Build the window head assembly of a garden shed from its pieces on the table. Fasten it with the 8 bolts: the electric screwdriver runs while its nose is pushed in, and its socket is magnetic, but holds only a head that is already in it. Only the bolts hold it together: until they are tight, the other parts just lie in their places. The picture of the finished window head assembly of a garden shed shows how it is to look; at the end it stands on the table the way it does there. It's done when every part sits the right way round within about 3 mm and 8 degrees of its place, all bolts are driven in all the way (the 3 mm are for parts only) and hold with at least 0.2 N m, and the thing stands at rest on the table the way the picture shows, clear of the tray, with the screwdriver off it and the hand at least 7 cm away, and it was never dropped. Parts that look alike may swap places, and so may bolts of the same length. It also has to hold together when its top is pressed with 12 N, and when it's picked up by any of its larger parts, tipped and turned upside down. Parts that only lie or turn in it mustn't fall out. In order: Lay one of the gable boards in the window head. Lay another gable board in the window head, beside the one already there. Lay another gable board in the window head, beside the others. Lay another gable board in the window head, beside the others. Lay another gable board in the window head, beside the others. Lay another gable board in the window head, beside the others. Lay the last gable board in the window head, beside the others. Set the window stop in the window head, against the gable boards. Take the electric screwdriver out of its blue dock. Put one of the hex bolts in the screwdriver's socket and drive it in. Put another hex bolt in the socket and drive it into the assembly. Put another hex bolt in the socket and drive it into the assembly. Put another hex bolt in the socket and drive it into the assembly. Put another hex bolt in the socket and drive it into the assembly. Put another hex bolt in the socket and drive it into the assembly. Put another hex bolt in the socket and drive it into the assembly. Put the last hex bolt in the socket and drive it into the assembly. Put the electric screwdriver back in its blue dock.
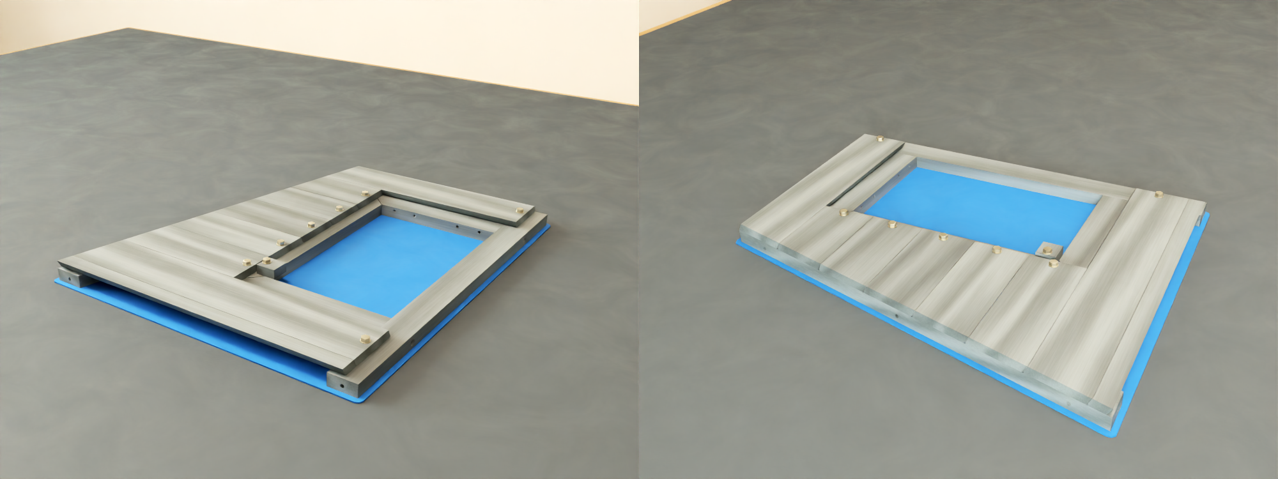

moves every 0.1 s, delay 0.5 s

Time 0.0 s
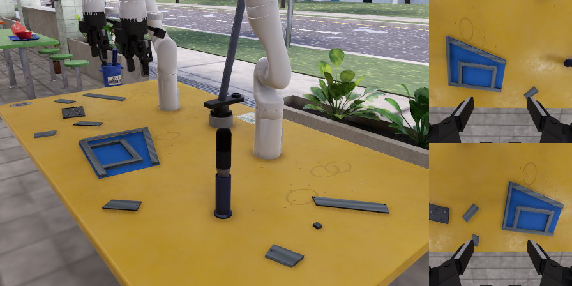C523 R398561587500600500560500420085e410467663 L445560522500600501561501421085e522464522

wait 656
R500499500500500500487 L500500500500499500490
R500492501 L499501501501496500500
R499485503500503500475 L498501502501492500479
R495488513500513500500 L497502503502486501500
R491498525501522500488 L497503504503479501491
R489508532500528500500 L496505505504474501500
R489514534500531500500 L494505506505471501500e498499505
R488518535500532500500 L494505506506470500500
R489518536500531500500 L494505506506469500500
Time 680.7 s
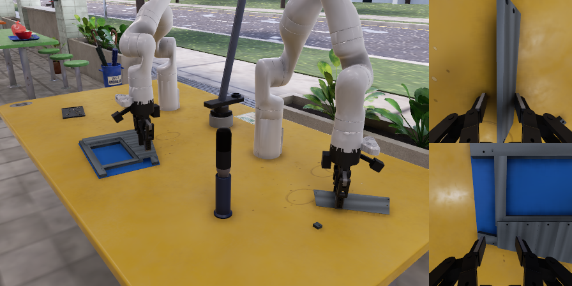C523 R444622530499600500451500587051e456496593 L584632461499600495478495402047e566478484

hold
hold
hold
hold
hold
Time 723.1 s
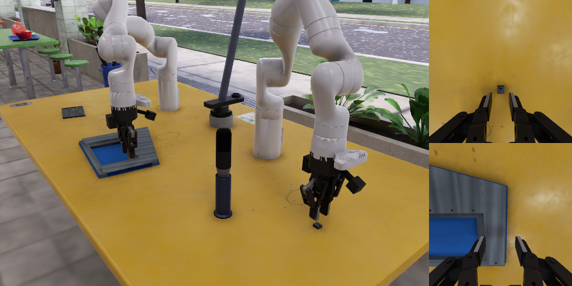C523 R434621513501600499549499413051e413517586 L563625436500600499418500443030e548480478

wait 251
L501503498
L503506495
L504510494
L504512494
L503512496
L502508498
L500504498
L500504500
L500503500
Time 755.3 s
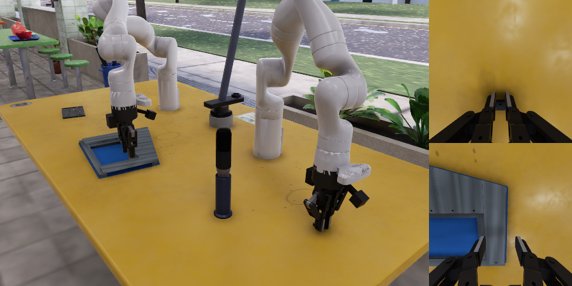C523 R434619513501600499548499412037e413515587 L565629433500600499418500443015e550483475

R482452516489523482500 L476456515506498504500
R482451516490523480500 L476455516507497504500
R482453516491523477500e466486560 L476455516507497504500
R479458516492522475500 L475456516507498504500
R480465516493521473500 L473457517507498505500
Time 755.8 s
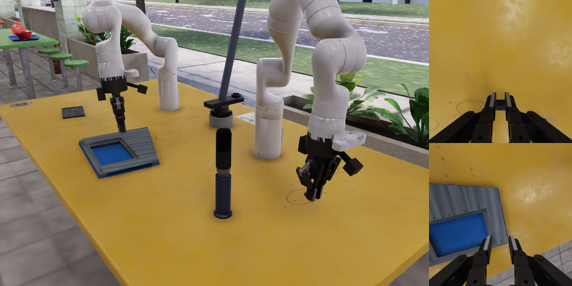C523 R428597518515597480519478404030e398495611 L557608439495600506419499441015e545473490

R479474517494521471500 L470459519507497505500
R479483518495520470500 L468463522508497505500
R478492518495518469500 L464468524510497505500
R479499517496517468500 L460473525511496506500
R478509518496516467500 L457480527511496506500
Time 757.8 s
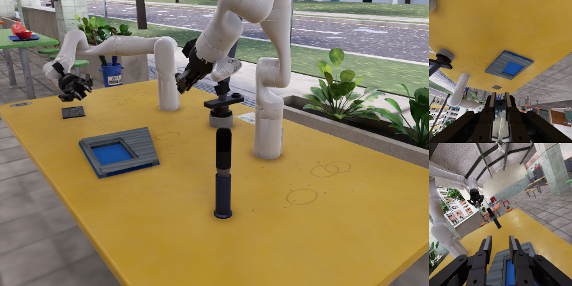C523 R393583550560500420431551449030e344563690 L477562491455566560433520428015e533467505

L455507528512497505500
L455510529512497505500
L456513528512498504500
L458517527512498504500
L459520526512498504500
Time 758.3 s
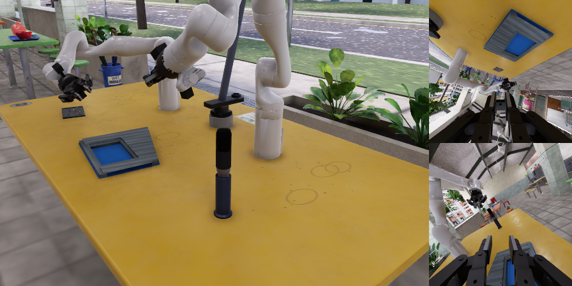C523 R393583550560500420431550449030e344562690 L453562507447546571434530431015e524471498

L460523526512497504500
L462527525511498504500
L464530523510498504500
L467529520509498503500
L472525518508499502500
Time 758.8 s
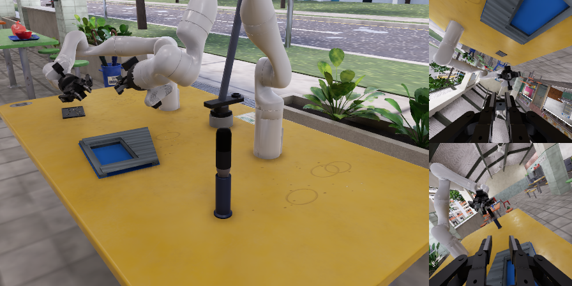C523 R393583550560500420431550449030e344562690 L430568522443526578433540437015e507484487

L478520515506499502500
L482516511505499501500
L487511507503499501500
L493507504502500501500
hold
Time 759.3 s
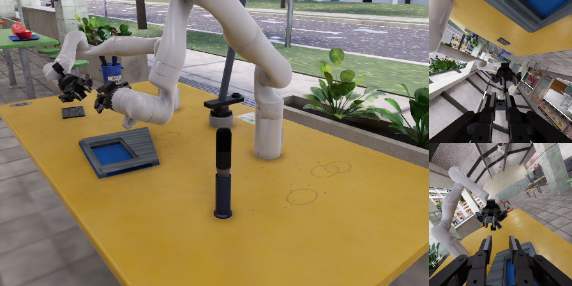C523 R393583550560500420431550449030e344562690 L411582535440507580432548445015e488506477

hold
L500500500
hold
hold
hold
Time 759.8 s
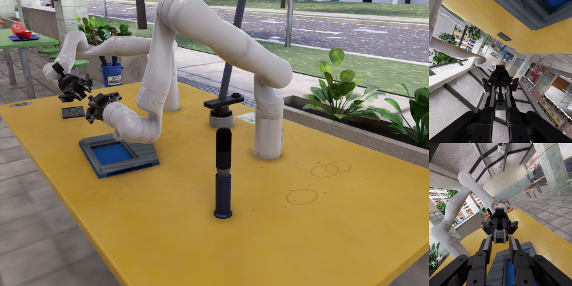C523 R393583550560500420431550449030e344562690 L404588540440500580431550448015e482516475

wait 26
R502500497
R505499492
R509499487499499500500
R510499485
R509499487
R506499492
R503501496
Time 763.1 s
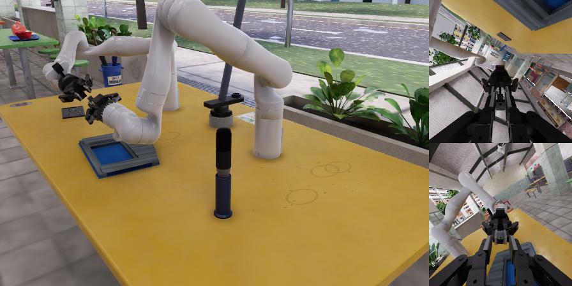C523 R394583549560500420431550449030e344563688 L404588540440500580431550448015e482516475

R502500498
R502500498
R502500498
hold
hold
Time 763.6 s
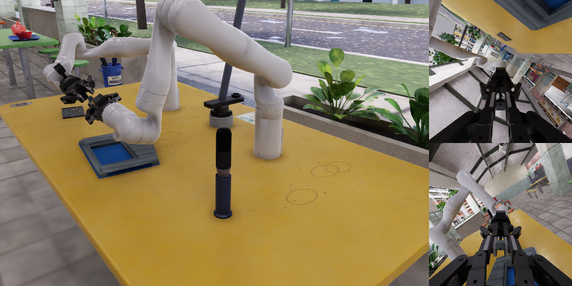C523 R397583543560500420431550448030e343564682 L404588540440500580431550448015e482516475

R500500500500500500493
hold
hold
hold
R499500500500500500496
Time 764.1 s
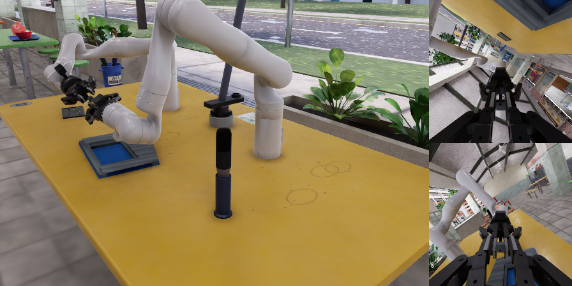C523 R398583542560500420431550448030e343565682 L404588540440500580431550448015e482516475

hold
R500500500
R501500500500500500497
hold
R500500500500500500494
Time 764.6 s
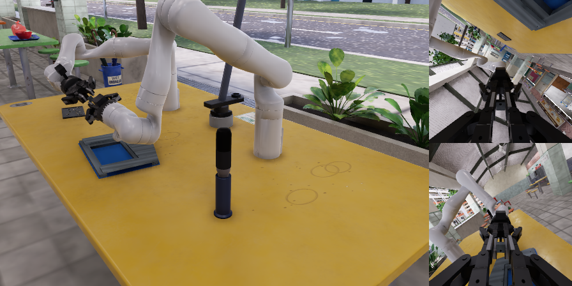C523 R398583542560500420431550447019e343565682 L404588540440500580431550448015e482516475

hold
R500500500500500500495
hold
hold
hold
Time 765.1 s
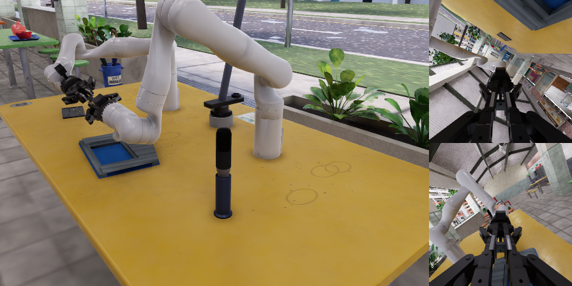C523 R398583542560500420431550448015e343565682 L404588540440500580431550448015e482516475

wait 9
L500500500500499500514
hold
L500500500500500500500
hold
hold
hold
hold
L502500498
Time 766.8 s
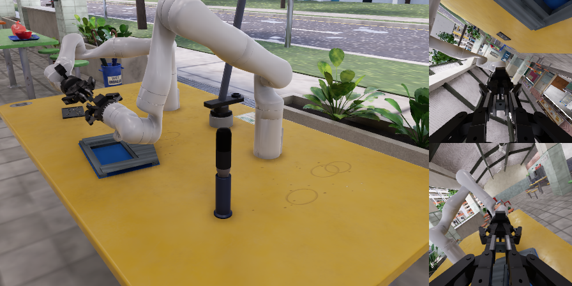C523 R398583542560500420431550448014e343565682 L404588540439500579431550447029e482515475

L505500494
L509500487
L513499481500500500508
L517500476
L520500473500500500517
R501501500503500500500 L520501472
R502504502507500500500 L519500476500501500508
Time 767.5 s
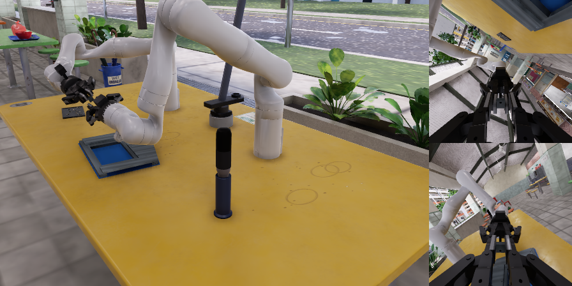C523 R398583542560500420431550448014e343565682 L406588537439500579431550447029e484515474

R504509504512500501500 L515500482
R505514506518501502500 L510500487
R507518508524502502500 L506500492
R508521510529504503500
R508522511531505504500
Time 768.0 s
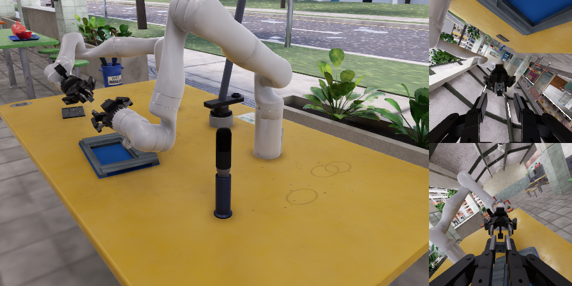C523 R399583542560503420431553450014e343561681 L416588523439500579431550447055e492514467

R508522511531507505500
R508521511529508505500e553414454
R507519510526508505500e559425451
R506517509523509506500e563438450
R505516509522509506500e564450451
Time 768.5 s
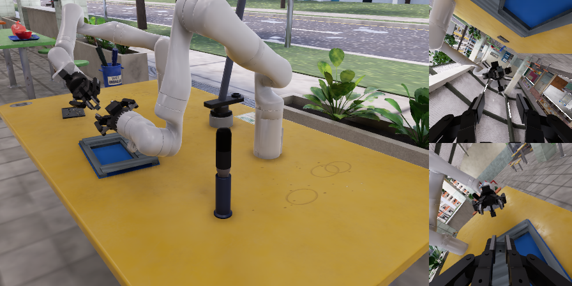C523 R403593547556540427428566481014e351523673 L419588519439500580431550447054e494515466

R506515508520509506500e563461454
R505514508519509506500e562471456
R506515508519509506500e560479458
R505514508518509507500e559485461
R505514508518509508500e557491463
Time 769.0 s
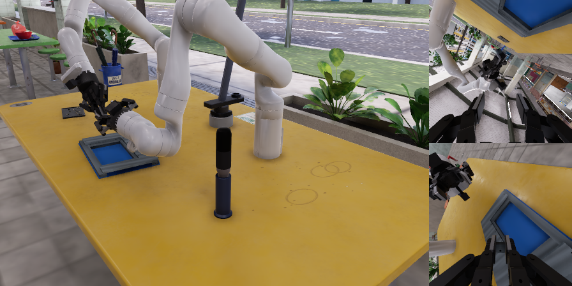C523 R406604552541573446423560523014e380488649 L419588520440500580431550448054e494515466

R506514508517510508500e556496464
R506516509517510509500e557501464
R505516509516510509500e557506464
R506515508516510509500e557511464
R506518508516510510500
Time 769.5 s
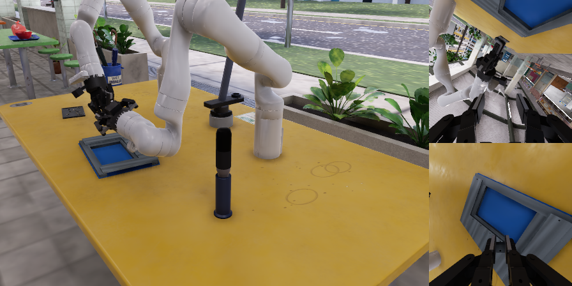C523 R409611556525591467425540553014e409477628 L419588520440500580431550448054e494515466

R505523507514509510500
R503525506510506507500
R502522504506502504500
R501514501
hold
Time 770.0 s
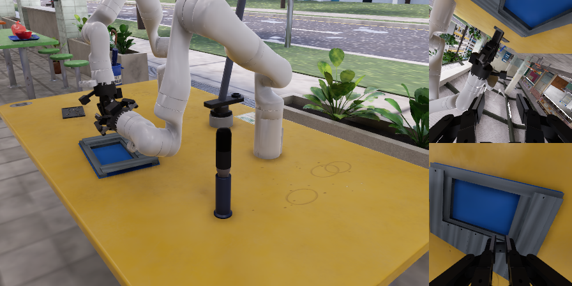C523 R412618560507599491435512575014e437481610 L419588520440500580431550448054e494515466

hold
hold
hold
hold
hold
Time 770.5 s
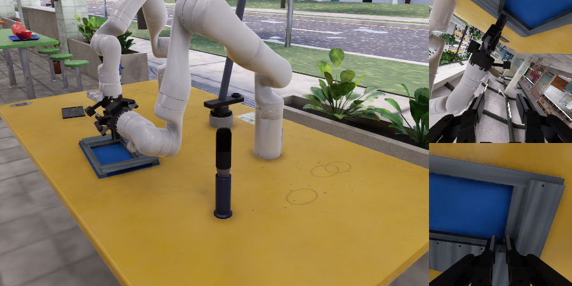C523 R413626561500600500438500579014e444487602 L419588520440500580431550448054e494515466

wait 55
R500501500500501500500
R500501501499501500500
R500502501
hold
R501502500
hold
R500502501
R500502500499500500500
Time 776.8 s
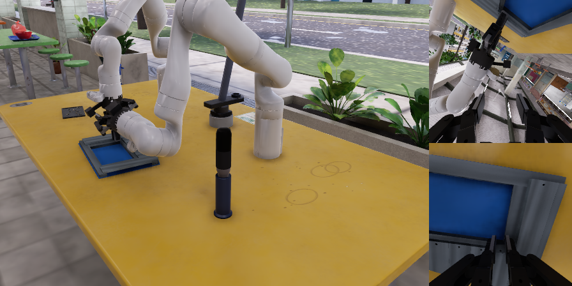C523 R413627562500600500439500579014e443487602 L419588520440500580431550447054e494515466

R500502500
R500502500
hold
R500502500
hold
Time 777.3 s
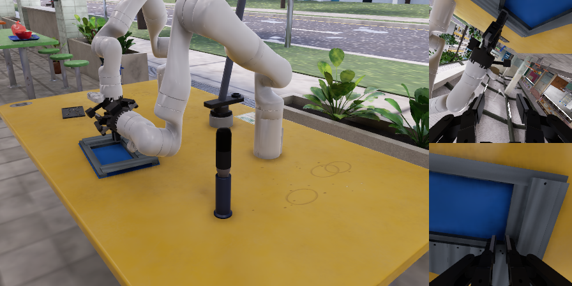C523 R413628562500600499439501579014e443487602 L419588520440500580431550447054e494515466

R500501500
R500501500
hold
hold
hold
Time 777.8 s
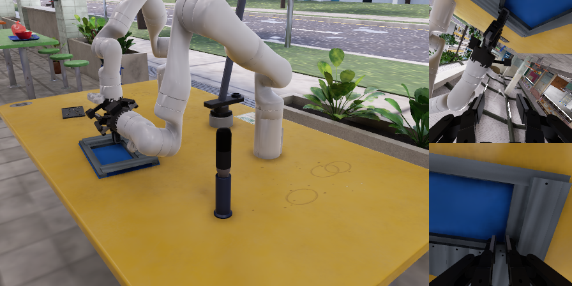C523 R413629562500600499439501579014e443488601 L419588520440500580431550447054e494515466

R500501500
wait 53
R500501500500500500514
hold
R500501500500500500503
hold
hold
hold
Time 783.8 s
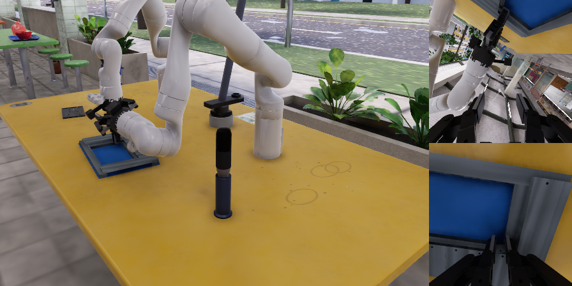C523 R413629562500600499439501579017e442488601 L419588520440500580431550447054e494515466

R500500500500500500505
hold
hold
hold
hold
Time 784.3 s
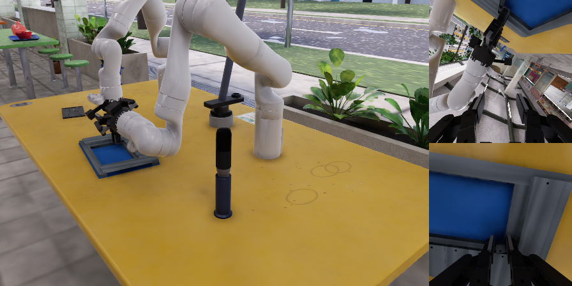C523 R413629562500600499439501579020e443488601 L419588520440500580431550447054e494515466

R500498500
R500495500
R500492500
R500491500
R500488500e507495505
R500486500
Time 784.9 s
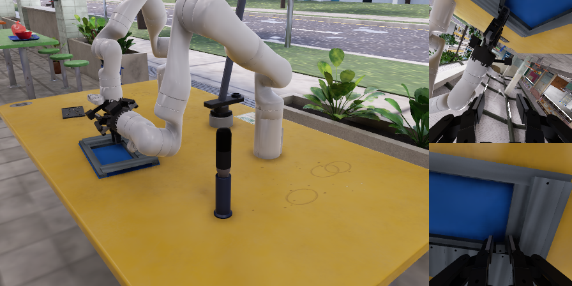C523 R413629562500600499439501579025e442488601 L419588520440500580431550447054e494515466

R500488500
R500493500
R500496500
hold
R500500500
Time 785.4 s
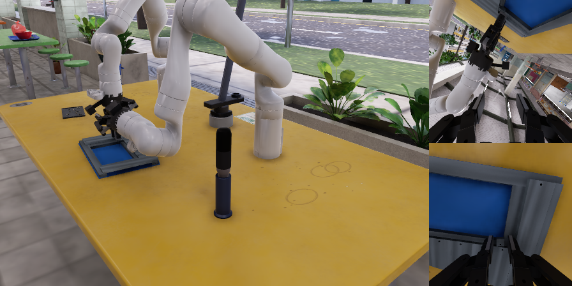C523 R413623562500600498439501579025e445485604 L419588520440500580431550448054e494515466

hold
hold
hold
hold
hold
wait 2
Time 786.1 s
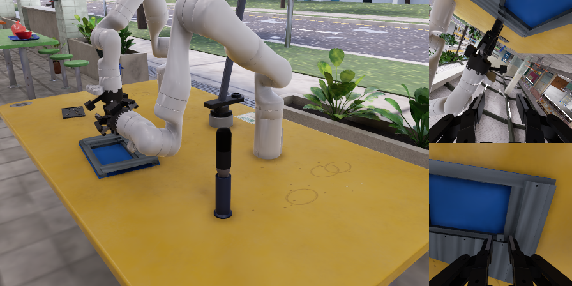C523 R413621562500600499439501579025e445484605 L419588520440500580431550447054e494515466

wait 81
R500499500500500500495
R500492501 L504499497497500500500
R498484503500501500491 L510497493493500501500
R491481512500502500500 L517495486488500502500
R484484525500504500495 L523494481483501502500
R476490536500506500500 L530491475478503502500
R473495541500507500500 L535490472474504503500
R471497545501507500500 L538489469472505503500
R472496544500507500500 L539489470472507502500
R472497545500507500500 L539489469472509502500
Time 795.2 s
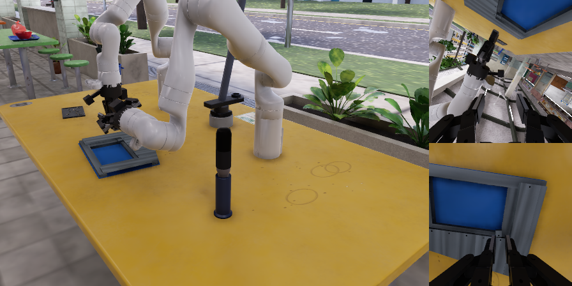C523 R410615566500600499441501581011e444479612 L424587516439509579430541442054e500505469

R472498544501507500500 L539490469473511501500
R472498544501507500500e486495514 L539489469473512500500
R472497544500507500500 L539489469474513500500
R471497545500507500500 L540489468474514499500
R471497544501507500500 L541490467475515498500
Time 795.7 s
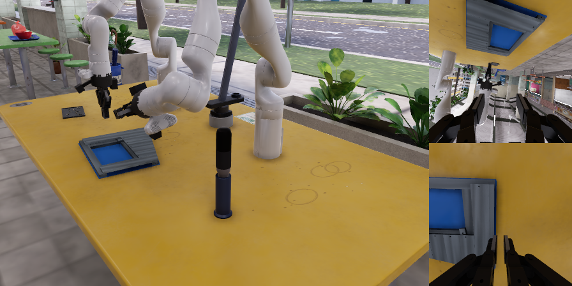C523 R396613588500600499452501587011e435473623 L443581500444543571423507436054e516482483

R472497545501507500500 L540489468476517497500
R471497544500507500500 L540490468476517496500
R471498544500507500500 L539488469477518495500
R472498544501507500500 L539488468478519494500
R472498545501507500500e481503509 L539489467479519493500
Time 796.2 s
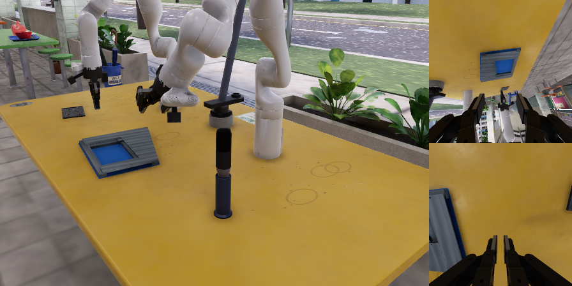C523 R381611612500600499463501593011e426470631 L465575483458573554411479459054e527470499

R472497544500507500500 L540489468480519492500
R474498539500507500500 L538488469481519491500
R477498535501506500500 L535489471483519491500
R482499528501504500500 L529495476486516491500
R485499522500504501500 L523500481489512492500
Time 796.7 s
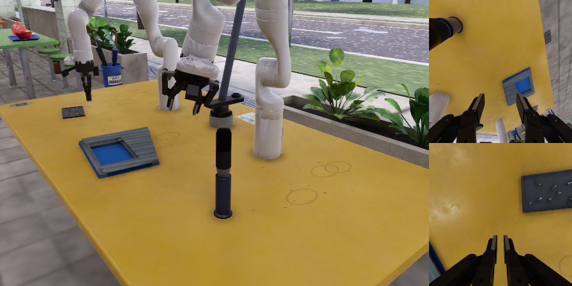C523 R366610636500600500476500597011e416470639 L486569466477593529403476499054e533465511

R491499514 L512507489494507495500
R494499509500501500500 L504511495497503498500
R497500504 L500509499499501499500
R499500502 L500503501
hold
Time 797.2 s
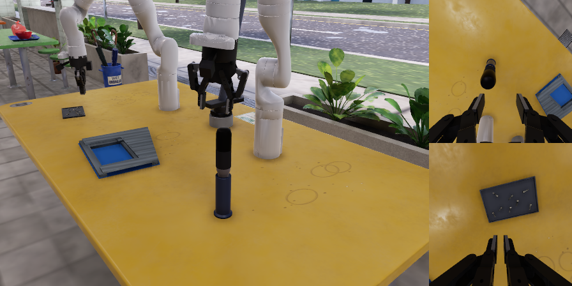C523 R354609655500600500486500599011e406472644 L504565452496600504406495534054e536462518

hold
hold
hold
hold
hold
